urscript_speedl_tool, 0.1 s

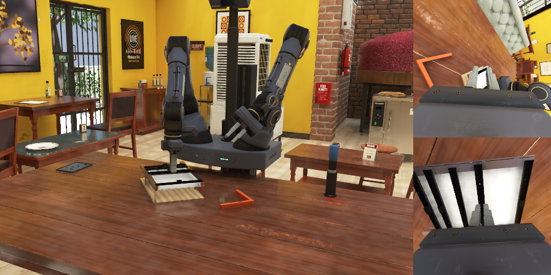R -124 437 1511, 0 100 0, 32 0 -95, 7. L 93 295 1437, -65 54 -53, -70 -71 13, 18. Base. Camera 535, 0 20 98, 100 -2 0

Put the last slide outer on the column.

speedl(in_tool([0.000, -0.001, 0.007, 0.00, 0.00, 0.00]), a=5) # right
rq_move(255) # right
speedl(in_tool([0.000, 0.000, 0.000, 0.00, 0.00, 0.00]), a=5) # left
rq_move(213) # left
set_base([0.000, 0.000, 0.00])
